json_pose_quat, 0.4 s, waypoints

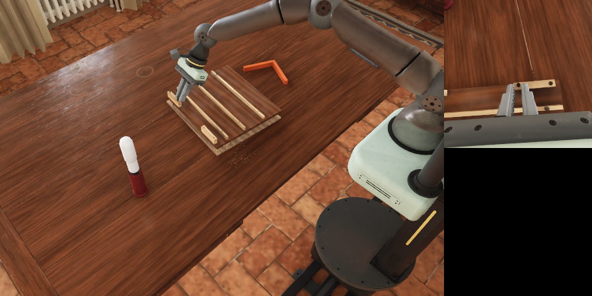R 682 386 78, 5 52 -85, 99 -11 -1, 11. Base. Camera -113 934 963, 47 -43 -77, -68 -73 0
{"arm": {"position": [0.682, 0.386, 0.078], "rotation": [0.185, -0.720, -0.640, -0.197], "gripper": 0.011}, "base": [0.000, 0.000, 0.000]}

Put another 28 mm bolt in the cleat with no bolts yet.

{"arm": {"position": [0.682, 0.377, 0.131]}}
